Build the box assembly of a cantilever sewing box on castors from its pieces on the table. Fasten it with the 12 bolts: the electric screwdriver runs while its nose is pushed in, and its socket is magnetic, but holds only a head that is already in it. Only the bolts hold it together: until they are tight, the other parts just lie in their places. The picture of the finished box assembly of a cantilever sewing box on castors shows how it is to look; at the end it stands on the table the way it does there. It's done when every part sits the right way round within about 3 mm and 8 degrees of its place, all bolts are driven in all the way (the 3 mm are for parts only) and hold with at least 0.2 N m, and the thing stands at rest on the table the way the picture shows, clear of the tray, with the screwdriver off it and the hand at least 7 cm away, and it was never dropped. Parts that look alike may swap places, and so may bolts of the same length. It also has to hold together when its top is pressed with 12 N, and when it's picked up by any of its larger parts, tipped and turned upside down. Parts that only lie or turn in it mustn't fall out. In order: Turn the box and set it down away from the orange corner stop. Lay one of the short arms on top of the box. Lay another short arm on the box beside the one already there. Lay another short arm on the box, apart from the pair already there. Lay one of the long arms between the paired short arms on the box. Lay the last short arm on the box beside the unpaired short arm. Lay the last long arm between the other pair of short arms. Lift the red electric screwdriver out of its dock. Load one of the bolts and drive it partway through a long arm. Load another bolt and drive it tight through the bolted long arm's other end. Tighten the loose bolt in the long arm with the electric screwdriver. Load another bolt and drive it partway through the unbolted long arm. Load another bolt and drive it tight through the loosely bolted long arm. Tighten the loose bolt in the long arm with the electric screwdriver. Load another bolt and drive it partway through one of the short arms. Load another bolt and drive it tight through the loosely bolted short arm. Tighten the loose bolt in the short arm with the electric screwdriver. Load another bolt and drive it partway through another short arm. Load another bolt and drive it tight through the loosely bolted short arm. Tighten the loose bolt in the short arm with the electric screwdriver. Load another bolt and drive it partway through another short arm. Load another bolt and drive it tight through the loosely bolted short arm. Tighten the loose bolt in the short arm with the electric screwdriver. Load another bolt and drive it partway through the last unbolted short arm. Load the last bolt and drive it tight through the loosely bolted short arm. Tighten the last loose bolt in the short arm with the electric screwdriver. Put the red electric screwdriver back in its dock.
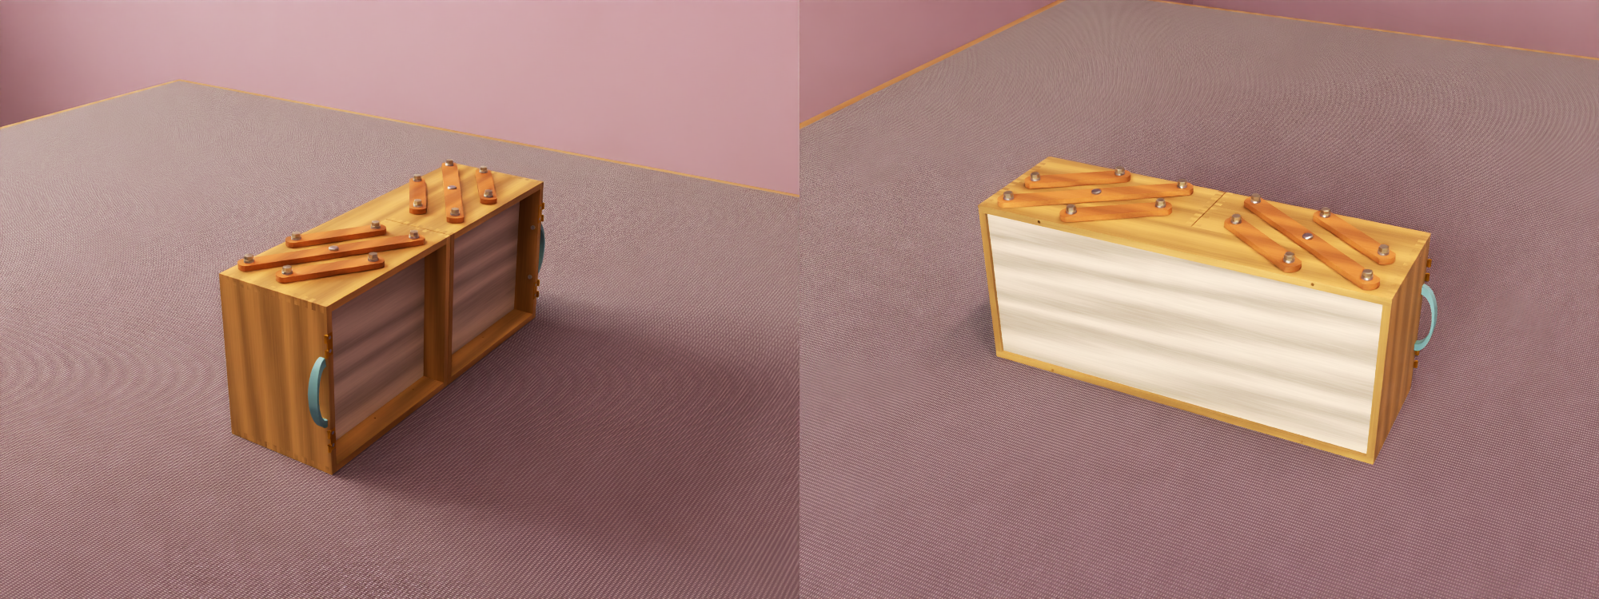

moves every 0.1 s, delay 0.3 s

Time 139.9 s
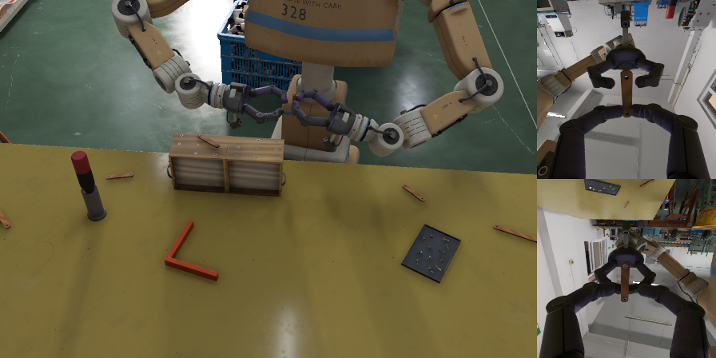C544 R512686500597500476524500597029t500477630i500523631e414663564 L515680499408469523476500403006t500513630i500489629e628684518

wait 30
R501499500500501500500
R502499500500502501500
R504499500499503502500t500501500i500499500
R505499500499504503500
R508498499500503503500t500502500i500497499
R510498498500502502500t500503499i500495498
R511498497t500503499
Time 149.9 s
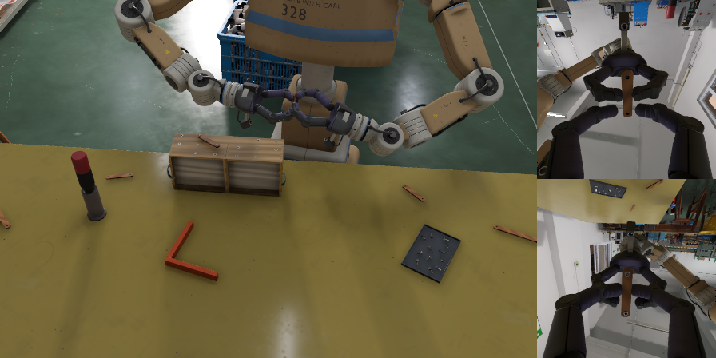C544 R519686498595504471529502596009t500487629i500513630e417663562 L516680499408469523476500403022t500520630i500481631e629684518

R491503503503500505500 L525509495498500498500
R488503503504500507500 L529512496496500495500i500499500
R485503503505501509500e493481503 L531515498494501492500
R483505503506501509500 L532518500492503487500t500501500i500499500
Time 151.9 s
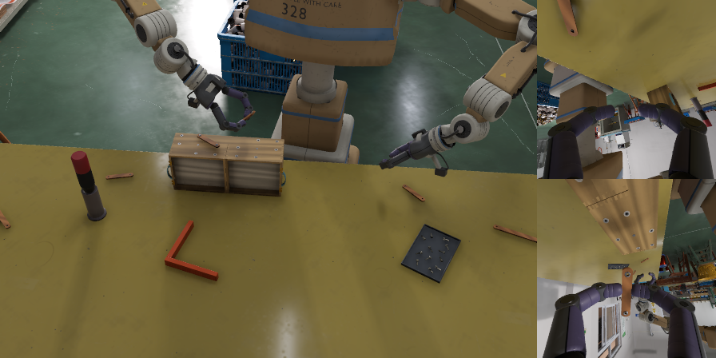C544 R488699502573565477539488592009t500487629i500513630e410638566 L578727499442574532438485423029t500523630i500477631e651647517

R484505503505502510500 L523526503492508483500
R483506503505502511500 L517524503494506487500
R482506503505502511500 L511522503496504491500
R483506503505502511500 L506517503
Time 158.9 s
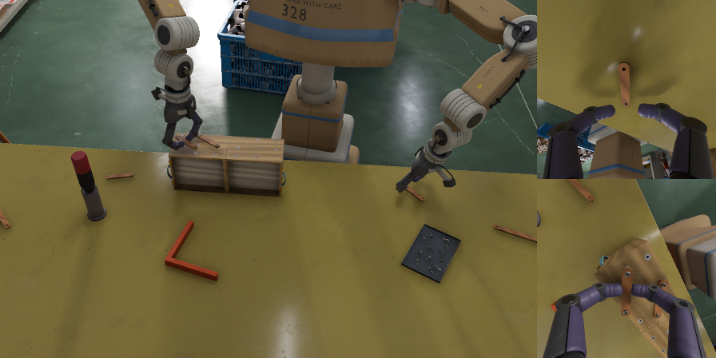C544 R449721506501600499562500578009t500487630i500512630e427626551 L596749501481595524422500438029t500523630i500477631e643647511

R500501501
hold
hold
Rt500502499i500496498
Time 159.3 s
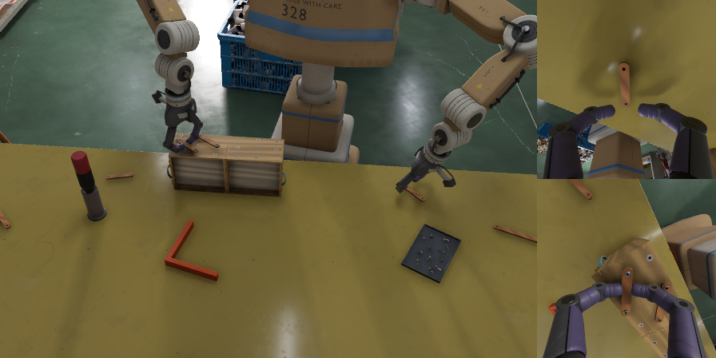C544 R449723506501600499562500578009t500487630i500512630e427627551 L596749501481595524422500438029t500523630i500477631e643647511

R500499502t500501500i500499500
Rt500499500i500501500
Rt500498500i500502500
hold
R500499501
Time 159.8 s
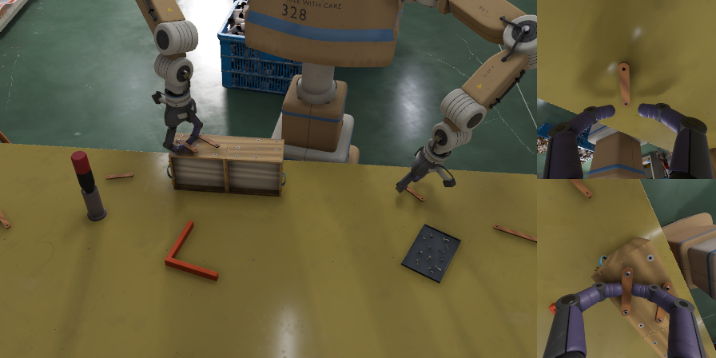C544 R449724506501600499562500578009t500487630i500513630e427627551 L596749501481595524422500438029t500523630i500477631e643647511

Rt500498500i500502500
hold
R500497501t500497500i500502500
R501495501
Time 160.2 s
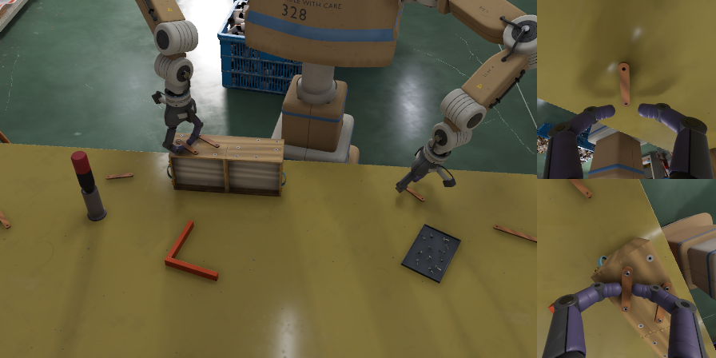C544 R449724506502600498562500578013t500485630i500514631e427627551 L596749501481595524422500438029t500523630i500477631e643647511

R501493501t500498500i500502500
R500492501
R499491501t500499500i500502500
R499492502t500499500
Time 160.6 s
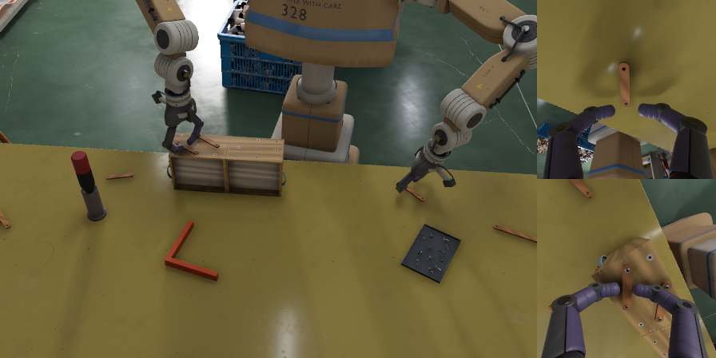C544 R449723506502600498562500578017t500483630i500516631e427627551 L596749501481595524422500438029t500523630i500477631e643647511

R500494502
hold
hold
hold
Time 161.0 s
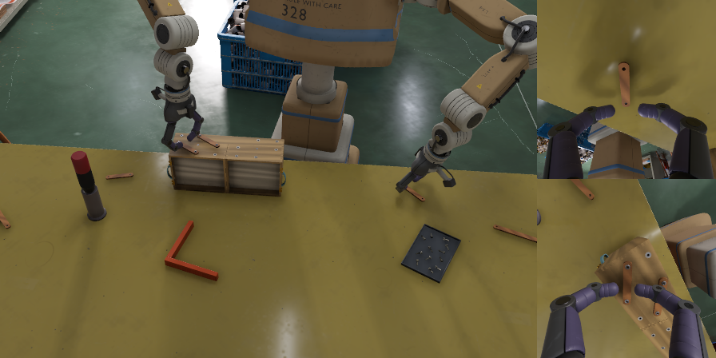C544 R449720506501600498562500578020t500481630i500518631e427625551 L596749501481595524422500438029t500523630i500477631e643647511

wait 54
L500499501t500499500i500501500
L500500501
L501502501i500501499
L501504501t500497499i500504498
L500505501t500496498i500506497
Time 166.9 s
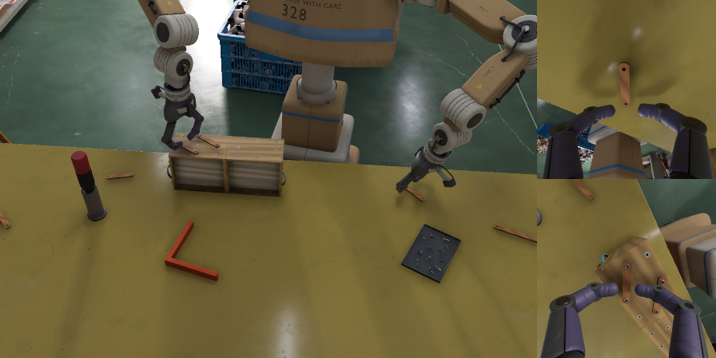C544 R449719506502600499562500578021t500481630i500518631e427625551 L596749501481595524422500438028t500523630i500478631e643647511

L500505501t500495498i500507497
L500505501t500496499i500506498
L500505502i500505499
L500504502t500502502i500496503
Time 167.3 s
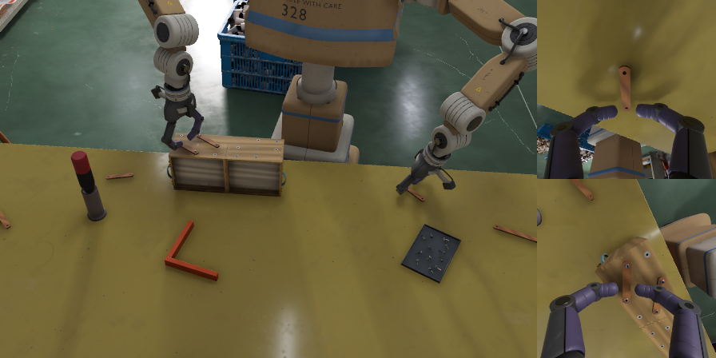C544 R449719506501600499562500578021t500481630i500518631e427625551 L596752501481595524422500438021t500520629i500482629e642648511

L500502501i500495503
hold
hold
hold
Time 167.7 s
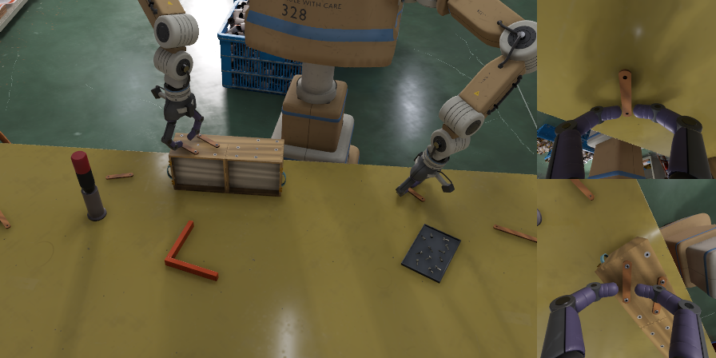C544 R449719506501600499562500578021t500481630i500518631e427625551 L597754501481595524422500438016t500518629i500485629e642650510

Lt500501501
Lt500501501
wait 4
Lt500499500i500502500
Lt500497499i500505498
Lt500495498i500508497
L500500501t500495498i500508497
Lt500496498
Lt500497499i500504499
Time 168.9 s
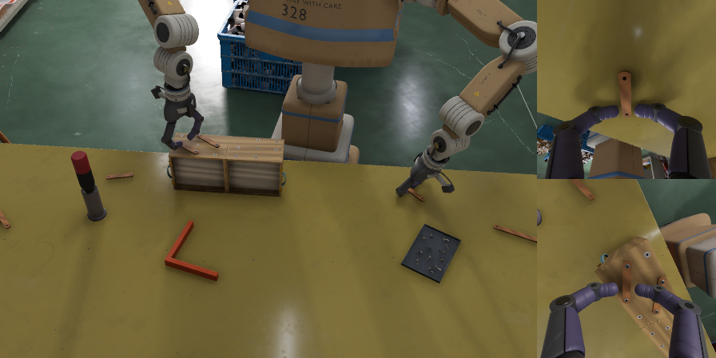C544 R449719506502600499562500578021t500481630i500518631e427625551 L596754501481595524422500438017t500517629i500484630e641650510

L499499501t500499501i500501501
Lt500499501
L499500502t500498500i500502500
Li500503500
Lt500498500
L500499502
hold
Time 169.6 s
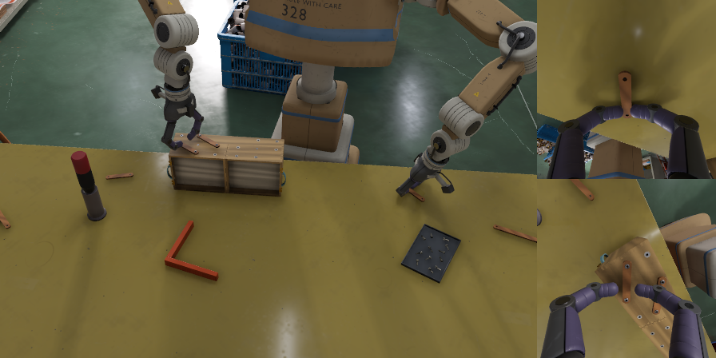C544 R449719506502600499562500578021t500481630i500518631e427625551 L596755501481595524422500438007t500513628i500488628e641650510

Li500503499
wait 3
Le504516505
hold
hold
Li500504499
Lt500498500
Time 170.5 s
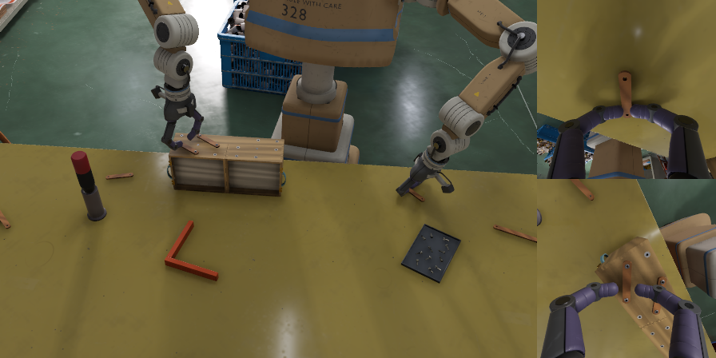C544 R449719506502600499562500578021t500481630i500518631e427625551 L596754501481595524422500438007t500513629i500488629e642652511

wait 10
Li500504498
hold
hold
hold
hold
hold
hold
hold
L500500501
R502498501500500499500 L500498501
R504496501499499497500t500499500 L500494501
R506495501498498494500 L500490502t500497499
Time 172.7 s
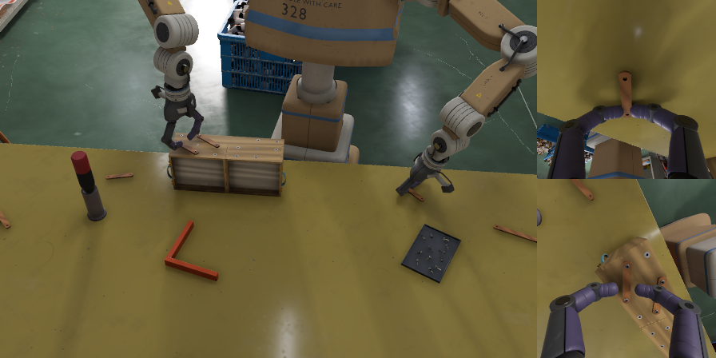C544 R449719506502600499562500578021t500481630i500518631e427625551 L596754501481595524422500438007t500513629i500489629e643654512

R508493501497498492500i500501500 L498485502500500501500t500496498i500505498
R510492501497498490500 L495483502501499503500i500506498
R511491501497497489500t500499500i500502500 L491482501502498505500t500495498i500507497
R511490501497497489500i500501500 L488482500503496507500t500495497i500508496
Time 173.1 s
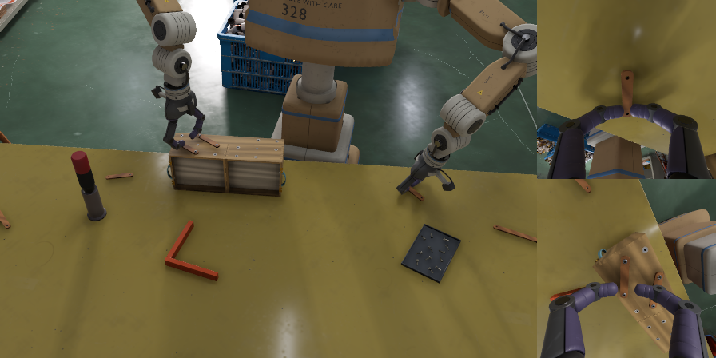C544 R451718506507600497561498579022t500480630i500518631e425625553 L596752501481595524422500438007t500513630i500489629e644653512

R511490501496497489500t500499500i500501500 L485482500504496508500t500494497
R512490501496497489500t500499500i500501500 L482483500505496509500
R512491501496497490500t500499500 L482483501505495509500
R512491500496497490500t500499500i500501500 L482483501504495510500
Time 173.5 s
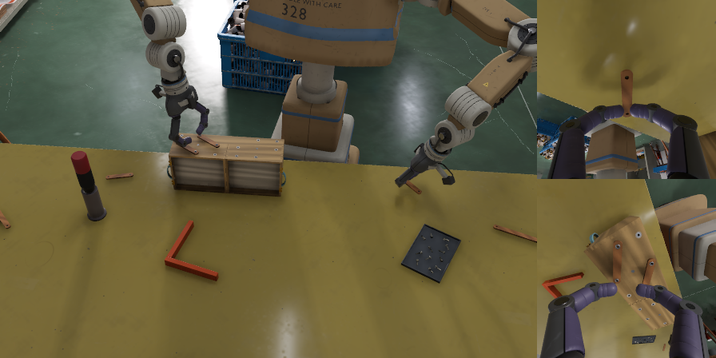C544 R456715505522597493557493582024t500480630i500520631e420625557 L592745501472593526425496434006t500513630i500489630e646650513

R512491500496497490500t500498500i500501500 L483483501504496510500
R512491501496497489500t500499500i500501500 L482483501505496510500
R512491501496497489500t500499500i500502500 L481482501505495510500
R512491501496498489500t500499500 L481482501505495510500
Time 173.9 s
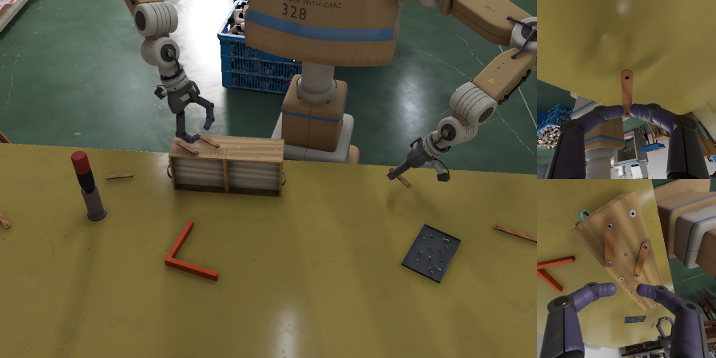C544 R462711505536593489552489585026t500479630i500521631e416627561 L584738501459586529430490429006t500512630i500489630e648650514

R512491500496498489500 L482482501505496510500
R513492500495497489500 L481483501506496510500
R512492500495497490500 L481483500505496510500
R512491501495497490500 L481483500505496510500
